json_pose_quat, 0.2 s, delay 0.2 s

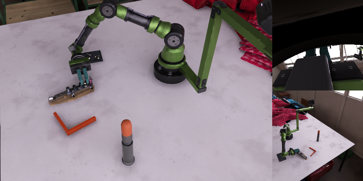R 425 -34 59, 4 99 -13, -100 4 2, 15. Camera 510 875 858, -25 -67 -70, -93 35 -1
{"arm": {"position": [0.425, -0.034, 0.059], "rotation": [0.470, -0.515, 0.548, 0.462], "gripper": 0.015}}

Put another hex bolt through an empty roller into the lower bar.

{"arm": {"position": [0.426, -0.036, 0.063]}}
